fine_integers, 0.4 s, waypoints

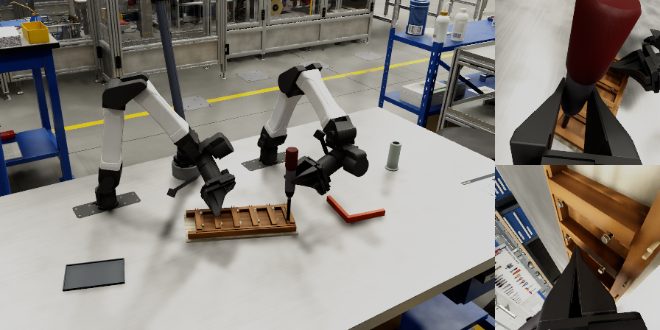R 326 -61 44, 81 6 -58, -58 12 -81, 0. L 437 118 170, 1 -93 -37, -100 -1 -1, 29. Camera 1417 -640 873, -75 47 -48, 52 85 2
32644,-6108,4428,-15476,16862,-7359,0,43726,11778,16997,14903,-14871,10182,2918

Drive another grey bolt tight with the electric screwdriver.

32649,-6109,4414,-15483,16868,-7346,0,43736,11777,16950,14903,-14871,10182,1918
